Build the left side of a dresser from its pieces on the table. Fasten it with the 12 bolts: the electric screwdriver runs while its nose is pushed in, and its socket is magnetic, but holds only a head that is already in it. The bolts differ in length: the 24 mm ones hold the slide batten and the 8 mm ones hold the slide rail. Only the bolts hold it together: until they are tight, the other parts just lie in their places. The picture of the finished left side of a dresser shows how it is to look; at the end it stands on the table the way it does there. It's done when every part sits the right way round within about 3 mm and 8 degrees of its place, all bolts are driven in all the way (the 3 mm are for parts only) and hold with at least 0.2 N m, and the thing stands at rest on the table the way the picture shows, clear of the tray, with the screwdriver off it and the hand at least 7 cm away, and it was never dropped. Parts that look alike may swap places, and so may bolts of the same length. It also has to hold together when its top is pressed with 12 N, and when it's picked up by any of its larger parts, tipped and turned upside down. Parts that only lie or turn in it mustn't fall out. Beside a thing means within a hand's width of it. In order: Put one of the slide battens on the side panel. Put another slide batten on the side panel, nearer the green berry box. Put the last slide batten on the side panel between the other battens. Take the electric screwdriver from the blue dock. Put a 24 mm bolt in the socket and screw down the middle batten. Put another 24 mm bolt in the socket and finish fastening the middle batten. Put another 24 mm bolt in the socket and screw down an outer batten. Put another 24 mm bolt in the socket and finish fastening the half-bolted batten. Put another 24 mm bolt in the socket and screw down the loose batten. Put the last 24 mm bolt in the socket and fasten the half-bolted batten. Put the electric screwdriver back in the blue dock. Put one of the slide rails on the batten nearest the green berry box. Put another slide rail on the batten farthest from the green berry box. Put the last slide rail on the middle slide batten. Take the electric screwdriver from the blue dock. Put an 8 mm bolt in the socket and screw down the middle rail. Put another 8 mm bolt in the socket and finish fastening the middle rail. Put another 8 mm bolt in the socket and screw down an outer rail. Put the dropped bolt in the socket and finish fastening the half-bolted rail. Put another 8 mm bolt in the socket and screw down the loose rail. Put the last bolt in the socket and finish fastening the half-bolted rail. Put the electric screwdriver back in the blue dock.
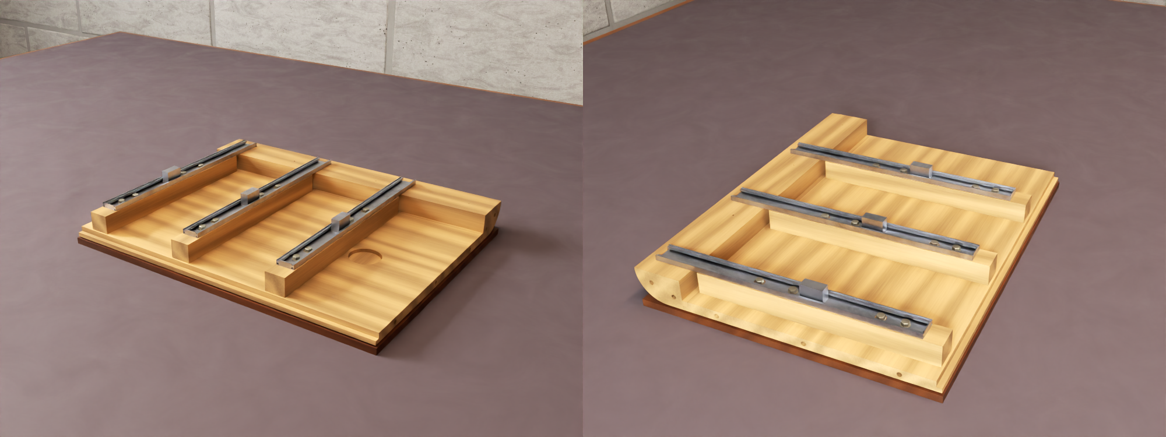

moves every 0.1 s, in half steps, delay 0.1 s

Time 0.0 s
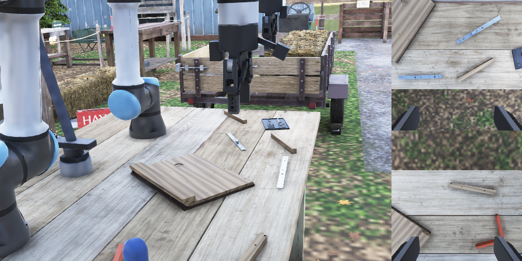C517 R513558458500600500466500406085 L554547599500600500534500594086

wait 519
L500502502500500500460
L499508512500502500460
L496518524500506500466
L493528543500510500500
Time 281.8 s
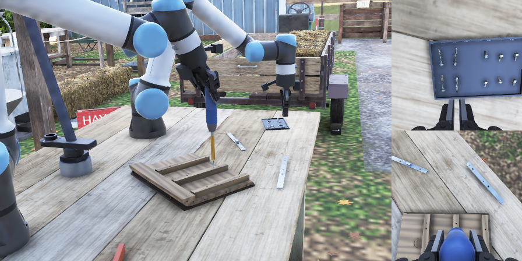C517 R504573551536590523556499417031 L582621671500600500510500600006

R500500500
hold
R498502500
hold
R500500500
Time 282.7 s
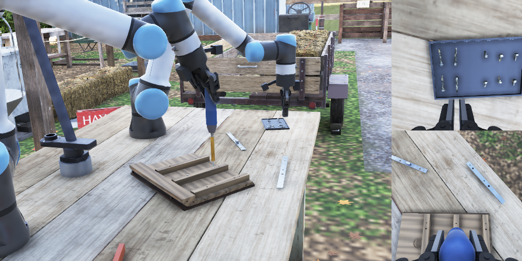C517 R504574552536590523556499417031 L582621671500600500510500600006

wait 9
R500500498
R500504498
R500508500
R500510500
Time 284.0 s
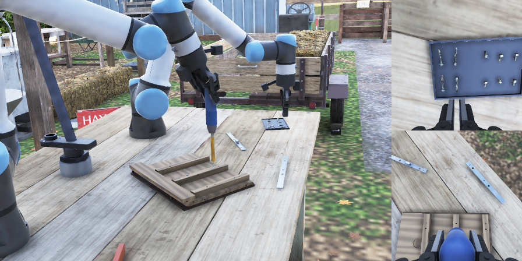C517 R504575551537590523556499417031 L582621671500600500510500600006

R500510500
R500508500
R500506500
R500506500
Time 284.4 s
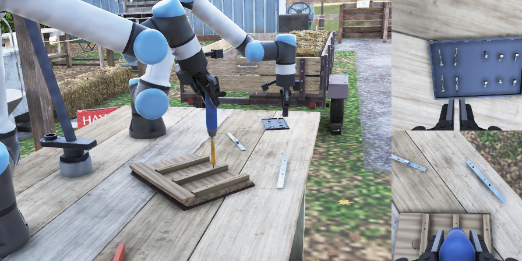C517 R504577551536590523556499417031 L582621671500600500510500600006

R500506500
R500506500
R498508500
R498508500
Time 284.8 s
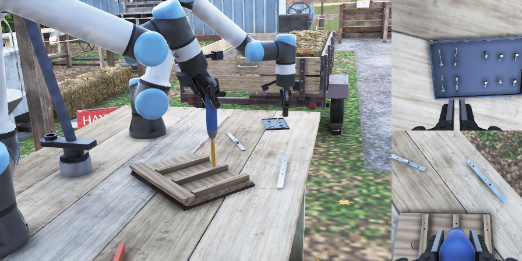C517 R504578551536590523556499417031 L582621671500600500510500600006

R500508500
hold
hold
hold
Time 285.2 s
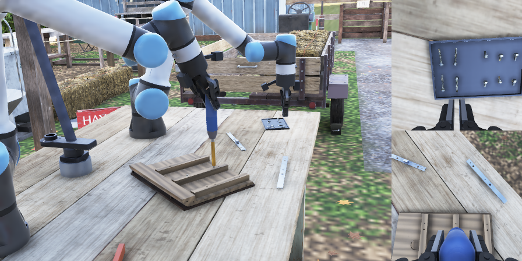C517 R504579551537590523556498417031 L582621671500600500510500600006

hold
hold
hold
hold
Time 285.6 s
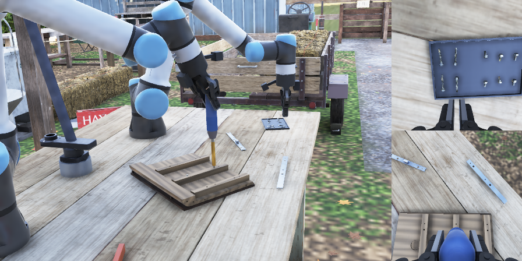C517 R504579552537590523556498417031 L582621671500600500510500600006

R500508498
hold
R498510500
hold
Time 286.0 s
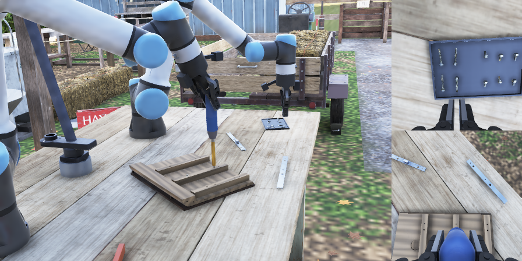C517 R504579551537590523556499417031 L582621671500600500510500600006

hold
hold
hold
R500510498
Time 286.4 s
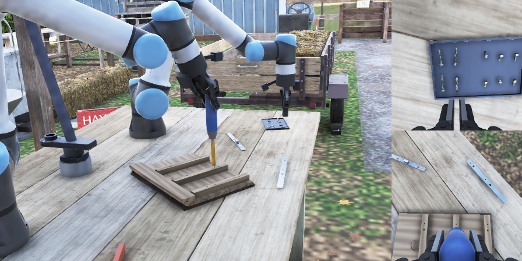C517 R504579552537590523556499417031 L582621671500600500510500600006

hold
hold
R500508500
hold
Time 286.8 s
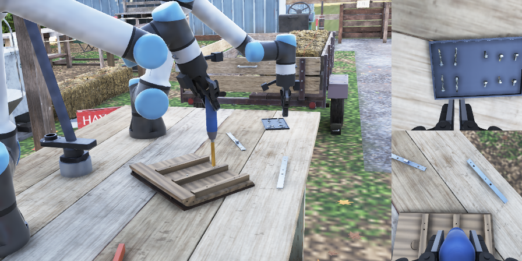C517 R504579551537590523556499417031 L582621671500600500510500600006

R500510500
hold
hold
hold
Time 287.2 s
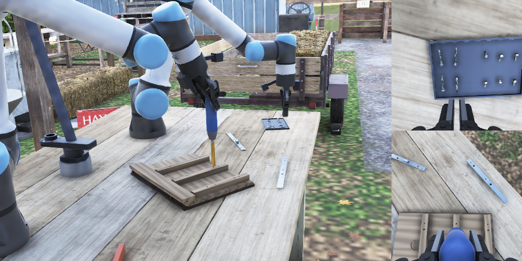C517 R504579551537590523556499417031 L582621671500600500510500600006

hold
hold
R500510500
hold
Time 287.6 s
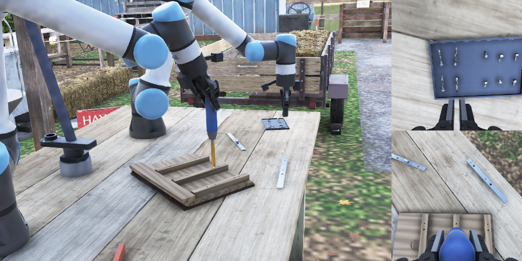C517 R504579551537590523556499417031 L582621671500600500510500600006

hold
hold
hold
R500510500
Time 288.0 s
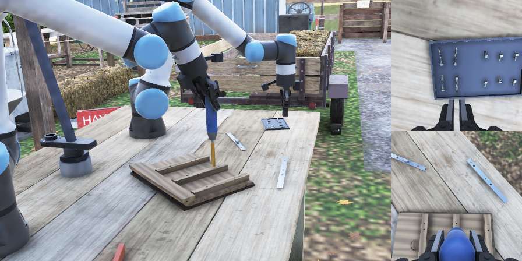C517 R504580552537590523556499417031 L582621671500600500510500600006

hold
hold
hold
hold
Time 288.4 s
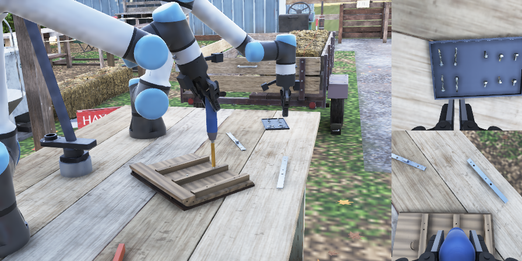C517 R504580552537590523556499417031 L582621671500600500510500600006

R500510498
hold
L500504500
L496512500
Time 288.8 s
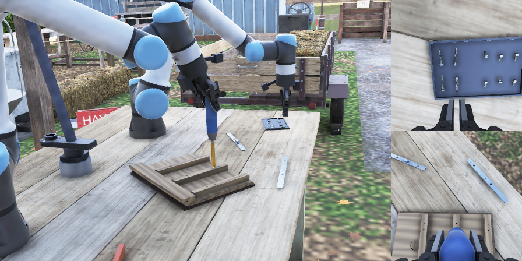C517 R504580551537590523556499417031 L582621671500600500510500600006

L492524501500498500500
R500510500 L490532503
L490534503500498500500
L494526502
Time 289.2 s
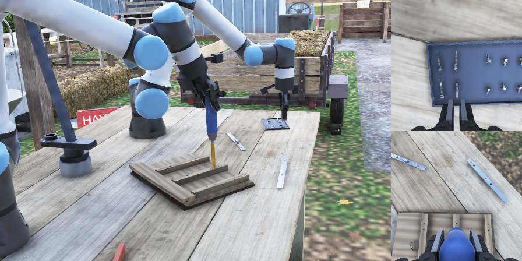C517 R504580551537590523556499417031 L581626671500600500509500600006

L496516500
L498508500
R500510500 L500506500
L500508500
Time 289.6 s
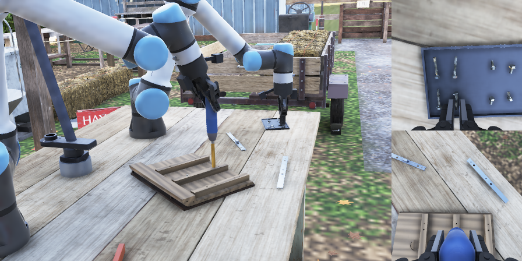C517 R504580551536590523556499417031 L580630671500600500508500600006

L500508500
L500506498
L498504500
L498502506
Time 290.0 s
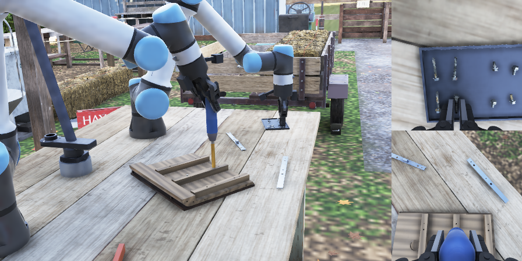C517 R504580551536590523556499417031 L580631671500600500508500600006

R500510500 L499500514
L497500520
L493500521
L489500515
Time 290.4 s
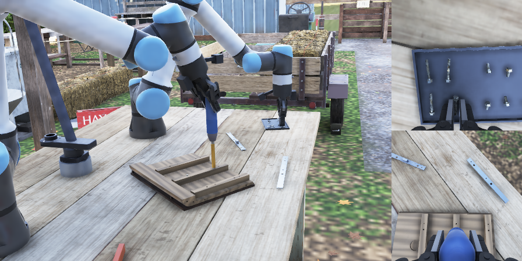C517 R504581552536590523556499417031 L580631674500600500508500600006

L485500509500498500500
R500510498 L480500505
L478500504500498500500
L478500502500498500500
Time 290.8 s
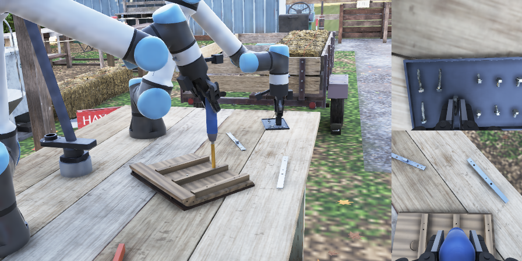C517 R504581551536590523556499417031 L576631676500600500507500600006

L476500502
R498510500 L476500502500498500500
L478500502
L478500504500498502500
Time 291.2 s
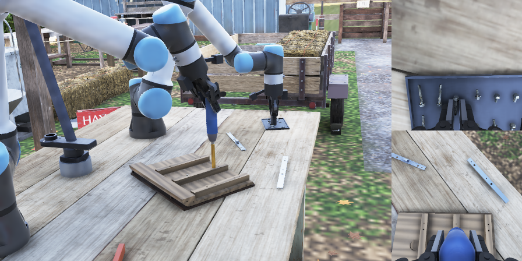C517 R504581551537590523556499417031 L571631677500600499506501600006

L480500503
L484502501
R500510500 L488504499
L490504501
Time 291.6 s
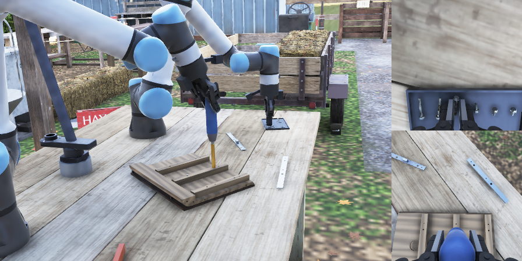C517 R504581551537590523556499417031 L567631677500600500505501600006

L492504501
hold
hold
L498504500500500500495
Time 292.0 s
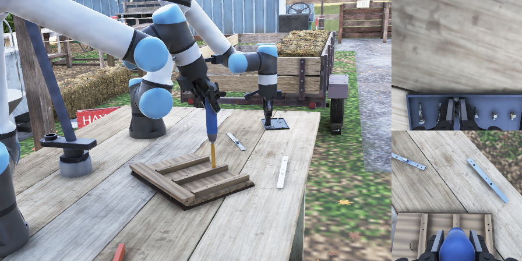C517 R504581552537590523556499417031 L566631677500600500505500600006

hold
hold
hold
hold
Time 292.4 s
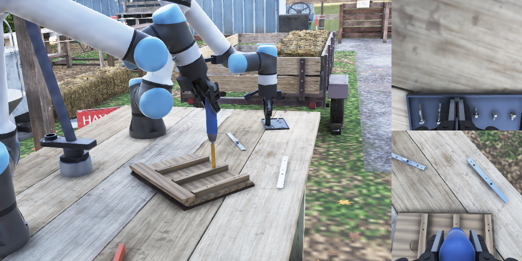C517 R504581552537590523556499417031 L566631677500600500505500600002

hold
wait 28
R500504498 L498500498
R500498500 L498496498500498502500
R500488502502500500500 L495482492498496504500
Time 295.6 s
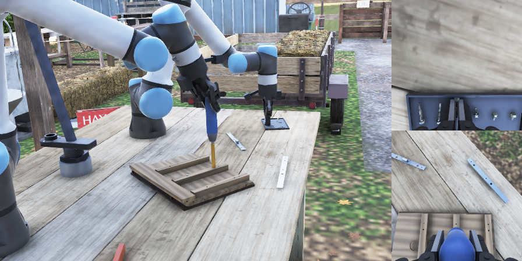C517 R504580551537590523556499417031 L566631677500600500505500600002

R503476508504500500500 L493468486496492506500
R508460526514500495500 L484458475493480511500
R515454545525500490500 L473454462487468519500
R523462565537500487500 L462454447482458525500
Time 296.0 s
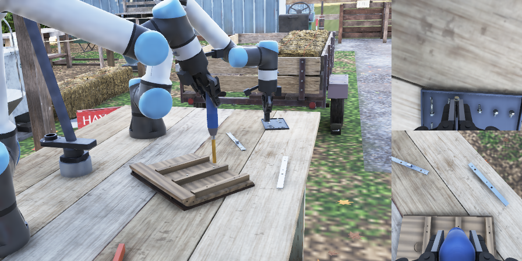C517 R505576554538589527556502417031 L564626674496600497497503600002

R530468580547498485500 L452460437478450530500
R532484592553498482500 L447466432476446532500
R535498598555500480500 L445468428476444534500
R533514594551500480500 L447476428476444536500
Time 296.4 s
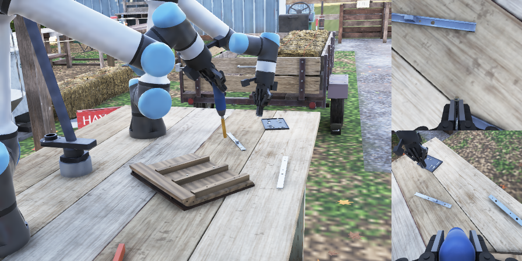C517 R511569571547571553557521421031 L554617661481596479461512591002

R526526586547498483500 L449482429474444534500
R521534573535498488500 L447492430474444534500
R518532555524498492500 L449498429476444532500
R513524537514500495500 L455504435478450530500
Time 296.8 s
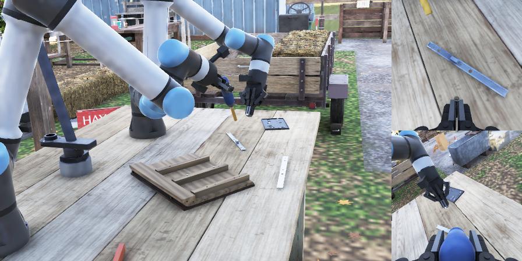C517 R518575591554543572561539431031 L541613644472582451421509560002

R506516522 L462506447482458523500
R503508508 L473506464487470517500
L484504477491482511500
R500500500 L493502486494492504500
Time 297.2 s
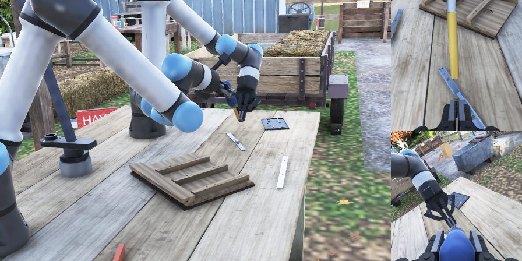C517 R520578595555540574561541432031 L534614634475572436407501537002

hold
L500502500
hold
hold
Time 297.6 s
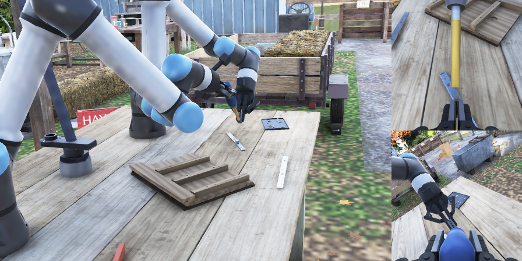C517 R520578595555540574561541432031 L533614633476570433406500534002

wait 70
R500500502
R501500508
R501502512
R503504512
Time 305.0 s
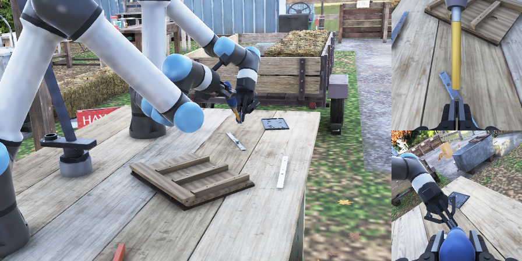C517 R520578596555540574561541432031 L533614633476570433406500534002

R503506510
R503506508
R503508508 L500498500
R502506506
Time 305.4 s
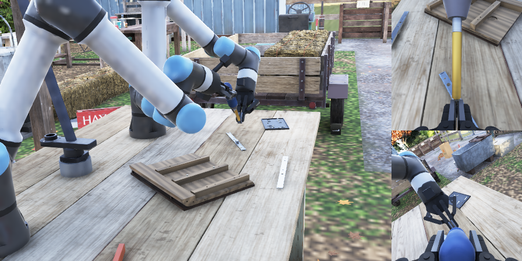C517 R520580598555540574561541432031 L533614633476570433406500534002

R500504504502500500500
R500504504
R502504506
R502504506
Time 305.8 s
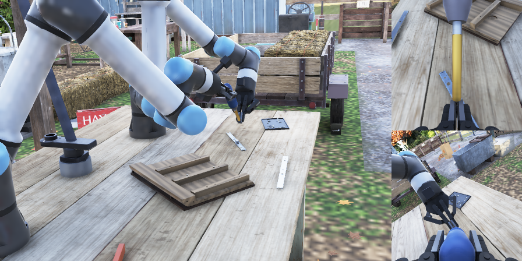C517 R521580599555539574561541433031 L533614633476571434406500534002

R502504506
R502506506
L500498496
R502508504
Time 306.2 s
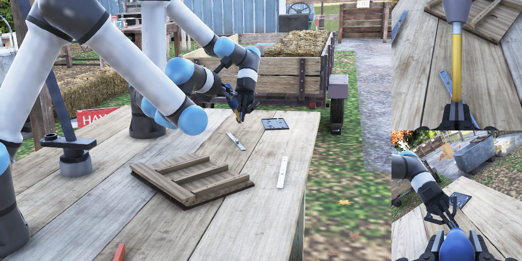C517 R521581599555538575562542433031 L533614633476571434406500534000

R502508504498500500500
R502506504
hold
R502502500
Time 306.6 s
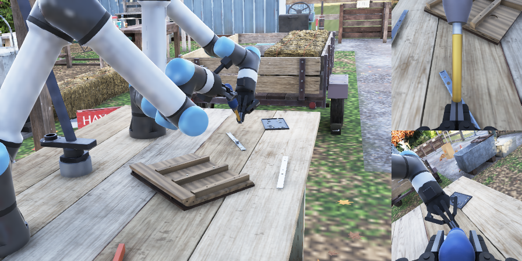C517 R521581599554539575562541433031 L533614633476571434406500534000

R498500498
R500498496
R500498498
hold
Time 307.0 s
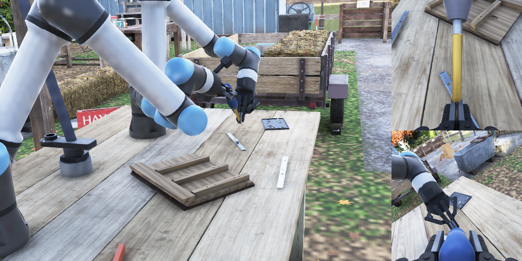C517 R521580598554539574562542433031 L533614633476571433406500534001

hold
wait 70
L500500500500500500514
L500500500500500500508
hold
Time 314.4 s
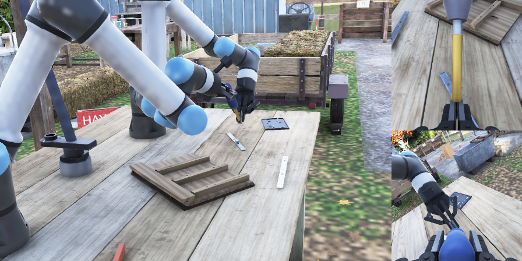C517 R521580598554539574562541433031 L533614633476571433406500534003

hold
hold
L502494504
R498496500 L507490510500498502500
